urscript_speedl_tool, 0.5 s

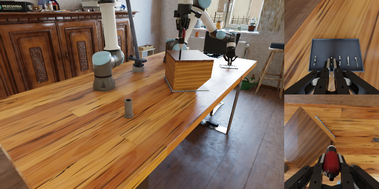R 229 129 1085, 0 100 0, -62 0 -79, 30. L 817 459 1655, -13 84 -52, -97 1 24, 6. Camera 489, 0 43 90, 100 -1 0

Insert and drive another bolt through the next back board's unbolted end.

speedl(in_tool([0.000, 0.000, 0.002, 0.00, 0.00, 0.00]), a=5) # right
rq_move(195) # right
speedl(in_tool([0.000, 0.000, 0.000, 0.00, 0.00, 0.00]), a=5) # left
rq_move(254) # left
